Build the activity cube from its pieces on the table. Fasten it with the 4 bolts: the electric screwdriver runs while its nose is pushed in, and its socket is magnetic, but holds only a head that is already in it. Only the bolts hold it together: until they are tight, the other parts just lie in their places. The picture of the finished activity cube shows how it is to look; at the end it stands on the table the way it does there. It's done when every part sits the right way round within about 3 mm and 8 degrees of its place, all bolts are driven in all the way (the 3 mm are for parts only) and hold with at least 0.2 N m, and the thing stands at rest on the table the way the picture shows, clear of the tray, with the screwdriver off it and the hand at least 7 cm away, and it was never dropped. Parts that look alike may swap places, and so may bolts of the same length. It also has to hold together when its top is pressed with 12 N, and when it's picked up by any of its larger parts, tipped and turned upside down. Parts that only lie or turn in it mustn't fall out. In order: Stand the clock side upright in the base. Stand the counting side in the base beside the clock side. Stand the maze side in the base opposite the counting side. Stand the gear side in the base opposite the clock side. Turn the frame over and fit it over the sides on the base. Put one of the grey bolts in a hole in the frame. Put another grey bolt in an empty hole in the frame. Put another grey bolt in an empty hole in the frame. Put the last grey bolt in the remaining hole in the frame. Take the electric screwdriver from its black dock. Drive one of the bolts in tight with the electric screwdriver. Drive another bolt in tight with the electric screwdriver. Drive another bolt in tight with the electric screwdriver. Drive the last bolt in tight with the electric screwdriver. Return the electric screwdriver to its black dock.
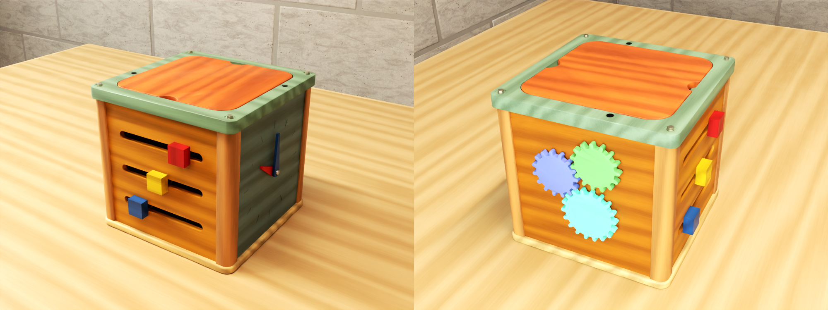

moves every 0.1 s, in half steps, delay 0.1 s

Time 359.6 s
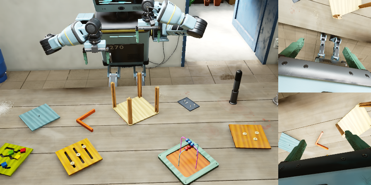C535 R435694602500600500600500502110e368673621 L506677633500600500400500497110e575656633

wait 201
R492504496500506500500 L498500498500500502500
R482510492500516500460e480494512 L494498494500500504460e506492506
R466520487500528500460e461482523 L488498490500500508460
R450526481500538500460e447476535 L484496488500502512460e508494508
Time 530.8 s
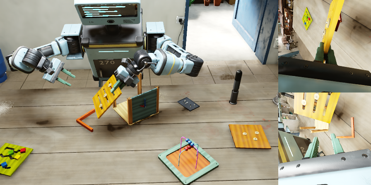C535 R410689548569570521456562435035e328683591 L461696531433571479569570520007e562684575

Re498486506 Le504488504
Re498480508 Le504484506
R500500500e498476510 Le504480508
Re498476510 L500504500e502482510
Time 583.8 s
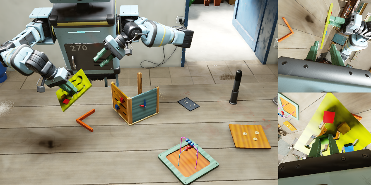C535 R421682515553583520417545532021e337655556 L446660540424558470446418478034e551653593

R506494502
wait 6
R500500500
hold
hold
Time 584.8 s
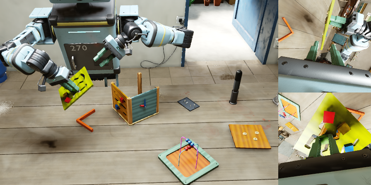C535 R422681516553582521418544536021e339654556 L446660540424558470446418478034e551653593

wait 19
L496502498
L492506496
L482514492500500502500
L472524487
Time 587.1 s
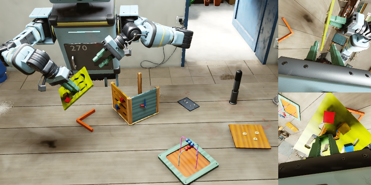C535 R422681516553582521418544536021e339654556 L444661540424558470446418479034e550653592

L464530485
L460532481
L458532483
L458530485
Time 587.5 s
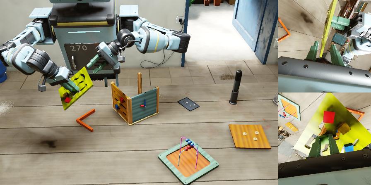C535 R422681516553582521418544536021e339654556 L436667536424557470447418479034e546656587

L462526487
L466524487
L474520489e482504480
L480516492
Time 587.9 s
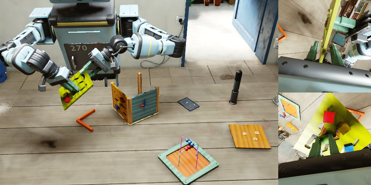C535 R422681516553582521418544536021e339654556 L428673533424557470447418479034e540659580

L486512496
L490504496
hold
hold
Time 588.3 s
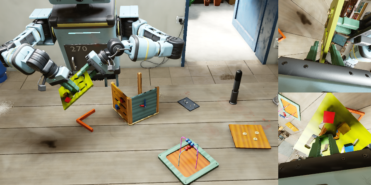C535 R422681516553582521418544536021e339654556 L425675532424557470447418479034e537660578

L500500500500500500466
hold
hold
hold
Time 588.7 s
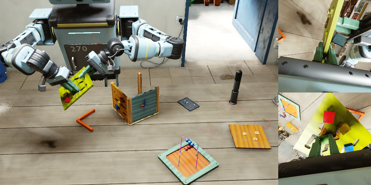C535 R422681516553582521418544536021e339655556 L425675532424557470447418479007e537660578

hold
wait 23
R500500500500500500516
hold
hold
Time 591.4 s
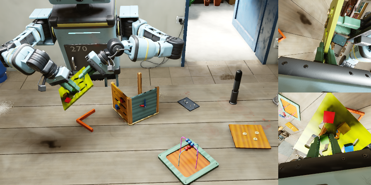C535 R422681516553582521418544536028e339655556 L425675532424557470447418479007e537660578

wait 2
R498498498
R494490498
R488480496
R478470492
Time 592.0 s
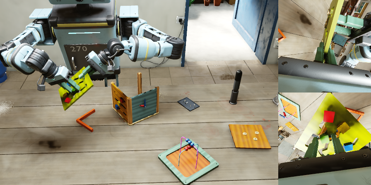C535 R421679515553582521418544536037e339654556 L425675532424557470447418478007e537660577

R470456487
R462450489
R452450497
R444460509
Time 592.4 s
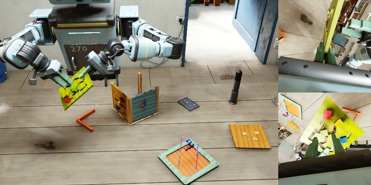C535 R414670513553582521418544536037e337649556 L425675532424557470447418478007e537660577

R434470521
R425482532
R419492544
R421500548e419506540
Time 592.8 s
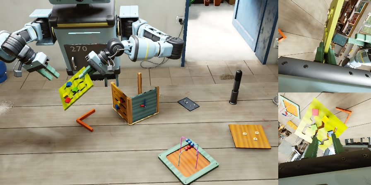C535 R399664518553582521418544536037e325648560 L425675532424557470447418478007e537660578

R431500540
R447502531
R463506523
R478500514
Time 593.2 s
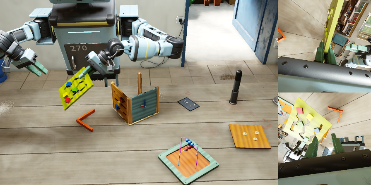C535 R385665527553582521418544536037e310649568 L425675532424558470447418478007e537659578

hold
R498500502
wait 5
B500501500
B500504500
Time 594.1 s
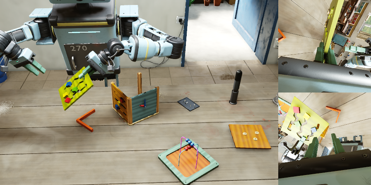C535 R383664528553582521418544536037e307650570 L425675532424557470447418478007e537659578

B500509500
B500512500
B500516500
R502500500 B500519500
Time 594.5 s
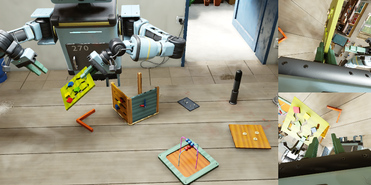C535 R386664528553582521418544536037e311650570 L428675532424558470447418478007e540659578

B500522500
B500525500
B500527500
B500530500
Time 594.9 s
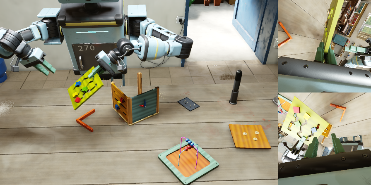C535 R396664528553582521418544536037e320650570 L438675532424558470447418478007e550659578

B500532500
B500534500
B500536500
B500537500
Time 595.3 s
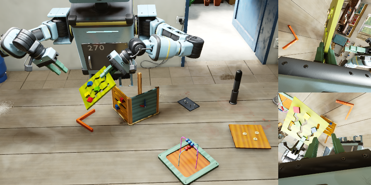C535 R410664529553582521418544536037e334650570 L452675533424558470447418478007e564659578

B500537500
B500538500
B500538499
B500538499
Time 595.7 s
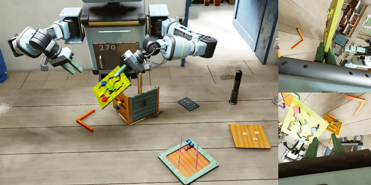C535 R426664529553582521418544536037e351650571 L469675533424558470447418478007e580659579

B500537500
B500537500
B500535500
B500533500
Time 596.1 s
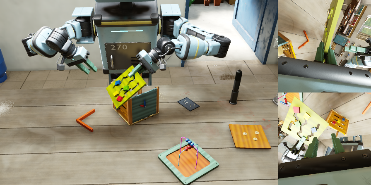C535 R443664529553582521418544536037e367650571 L485675533424557470447418479007e597659579

B500531500
B500529500
B500526500
B500524500
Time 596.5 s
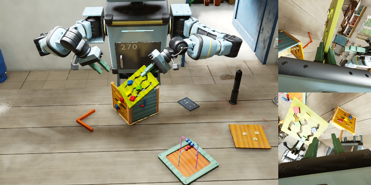C535 R457664530553582521418544536037e381650572 L499675534424557470447418479007e610659579

B500521500
B500517500
B500514500
B500510500
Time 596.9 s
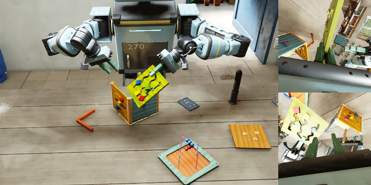C535 R466664530553582521418544536037e390650572 L508675534424557470447418479007e620659579

B500507500
hold
hold
hold
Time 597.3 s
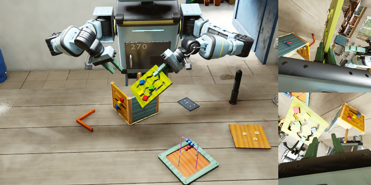C535 R470664530553582521418544536037e394650572 L512675534424557470447418479007e623659579

hold
hold
hold
hold
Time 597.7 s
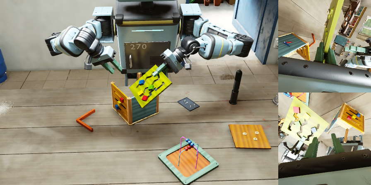C535 R469664530553582521418544536037e393650572 L511675534424557470447418479007e623659579

hold
hold
hold
hold
L500500500
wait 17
L500498502498502498500
L498498506494506494500
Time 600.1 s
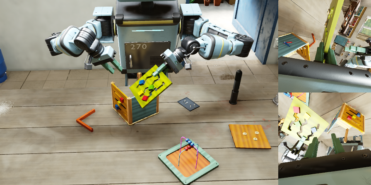C535 R469664530553582521418544536037e393650572 L511675534424558470446418479007e623659579

L498498510490512488500
L496500518484520480500
L494498524479528474500
L491498530475534469500
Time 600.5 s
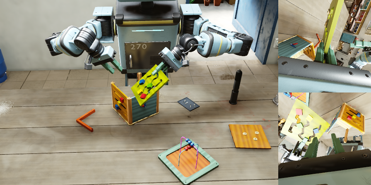C535 R469664530553582521418544536037e393650572 L511675537428564473435424493007e622657578

L493498534471540465500
L493498534473544465500
L493498534475546465500
L493498534477546468500e468464481
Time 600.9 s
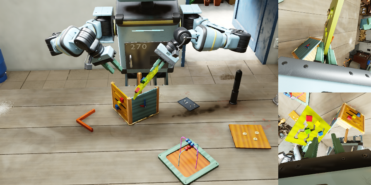C535 R469664530553582521418544536037e393650572 L509675544439577480422445530007e616651574

L493498534479548468500
L493500534481550470500
L493500534483552470500
L493502534485552472500
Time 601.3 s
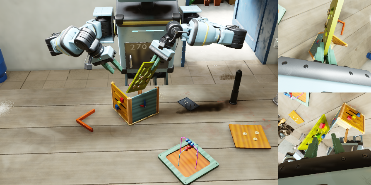C535 R469664530553582521418544536037e393650572 L507675552453587488430471565007e609644570

L491502534487554474500
L493502534489556474500e458474485
L493502534491556474500
L495502534494556476500
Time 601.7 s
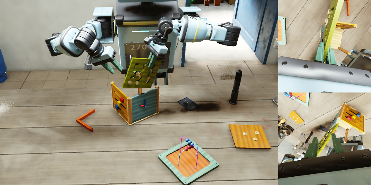C535 R469665530553582521418544536037e393650572 L506676559469595495459491591007e600639566

L495502532496556478500
L495504532498558480500
L493504532500560480500
L493504534502558480500e452490491
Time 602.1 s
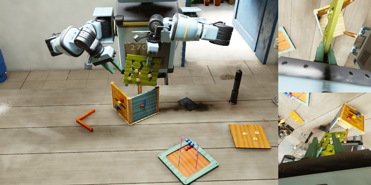C535 R469664530553582521418544536037e393650571 L505676566485599504501497600007e590637563

L493506534506558482500
L493506534508558482500
L493508534510558484500
L493506534514558486500e454484499
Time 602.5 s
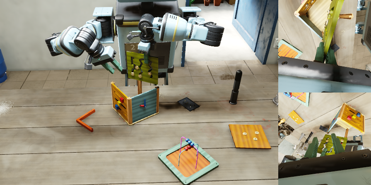C535 R469665530553582521418544536037e393650572 L504678574503599511544489589007e579636561

L495508534516556486500e458470505
L495510532514552488500e460472507
L495512526514544490500
L498516518512530494500e474502499
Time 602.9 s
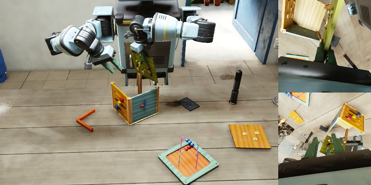C535 R469664530553582521418544536037e393649572 L502680581519597518574474562007e569632562

L500516512508518496500e488492502
L502512506e494484504
L500506504500504500500
L500504502
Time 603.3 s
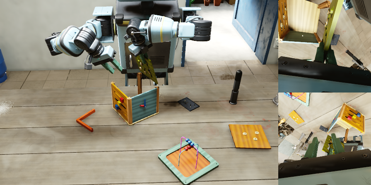C535 R469665530553582521418544536037e393649572 L502683583524595520580469552007e566630562

hold
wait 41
L500500500
L500502500
L502506498
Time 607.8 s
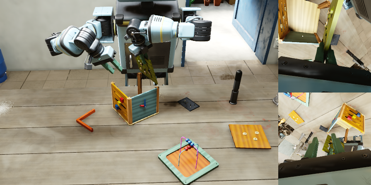C535 R469664530553582521418544536037e393650572 L502683583524595519580469551007e565631562

L502508498
L500510498
L500510498e500500500
L500508500502498500500
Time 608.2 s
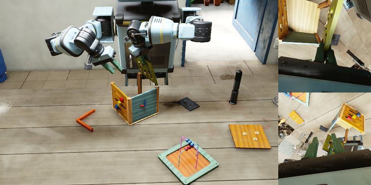C535 R469664530553582521418544536037e393650572 L502685583524595519580469551007e566632562

L500506500
L500508500
L500508500
L500500500
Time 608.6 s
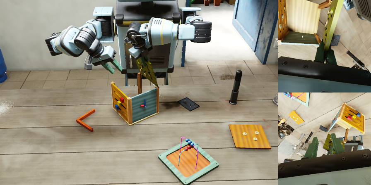C535 R469664530553582521418544536037e393650572 L502687583524595520580469552007e566632561

hold
hold
hold
hold
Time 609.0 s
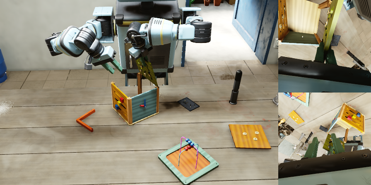C535 R469664530553582521418544536037e393650572 L502687583524595520580469551007e566632561

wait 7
L502500500500502500500
L502500498
hold
L502500498500502500500
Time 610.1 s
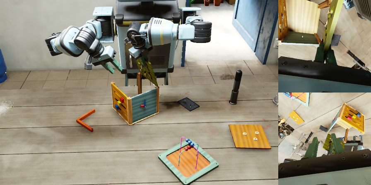C535 R469664530553582521418544536037e393650572 L503687583524595520580469551007e566632561

L500500498
L498502498500502500500
L498502500500504500500
L498502500
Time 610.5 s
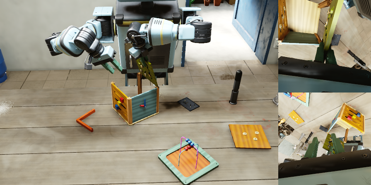C535 R469664530553582521418544536037e393650572 L503687583524595520581469550007e566632561

L498504500498502500500
L496504502498502500500
L496504502496502500500
L498504502496500500500
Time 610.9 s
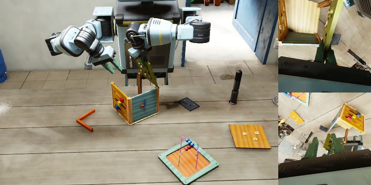C535 R469664530553582521418544536037e393650572 L502687583526595519581468549007e564632561

L498502500
L496502498498496502500
hold
L498502498498496502500
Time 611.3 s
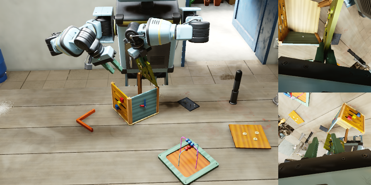C535 R469664530553582521418544536037e393650572 L502687583526595518581468550007e563632562

L502500502496498504500
L506500504494500508500
L508498506494500510500
L508500506496500510500
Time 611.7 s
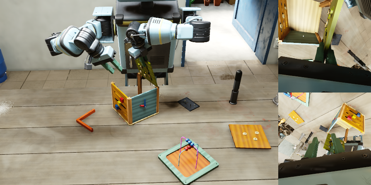C535 R469664530553582521418544536037e393650572 L502687583524596516580471552007e565632562

L506500504496500508500
L506500504496500508500
L506500504496500508500
L506500506496500508500
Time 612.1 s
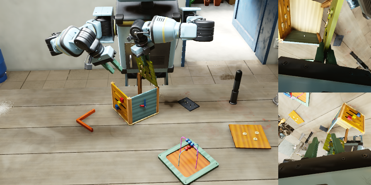C535 R469664530553582521418544536037e393650572 L504687585518598512582478553007e569631562

L506500506496500508500
L506500506496500508500
L506502506496500508500
L506502506496500508500
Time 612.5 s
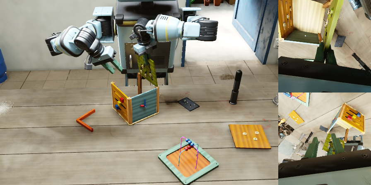C535 R469664530553582521418544536037e393650572 L505687586513599509583484554007e573631562

L506502504496500508500
L506502504496500508500
L506502506496500508500
L508500504496500506500e518492504
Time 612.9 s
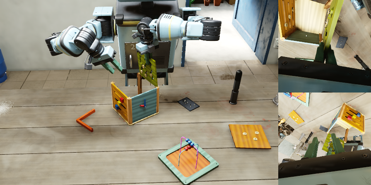C535 R469664530553582521418544536037e393650572 L507687587509599506583490554007e577631562

L508500504496500506500
L508502504496500508500
L508502504496500508500
L506500504496500506500
